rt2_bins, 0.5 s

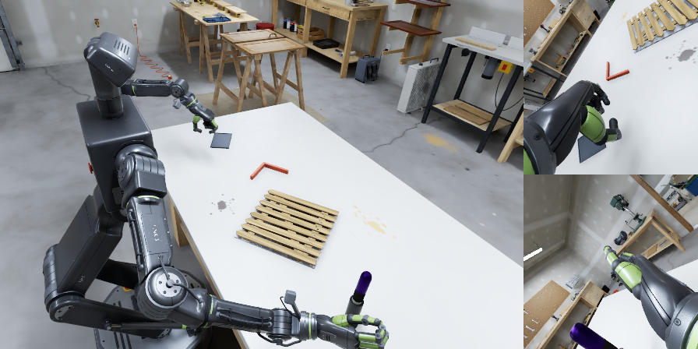R 426 -732 212, 99 1 11, 0 -99 15, 0, tips 65 95 79, 23 80 105, 5 84 111, -14 78 106, -32 69 91. L 400 289 173, 0 0 -100, -82 57 0, 17, tips 18 -25 107, 17 -70 108, 6 -43 74, -10 -41 66, -22 -39 60. Base. Camera -52 -1002 942, 41 70 -59, 88 -48 4

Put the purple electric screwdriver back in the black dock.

1 128 128 128 128 128 128 254 128 128 128 128 128 128 128 128 128 128 128 128 128 128 128 128 128 128 128 128 128 211 128 128 128 128 128 128 128 128 128 128 128 128 128 128 128 128 128 128
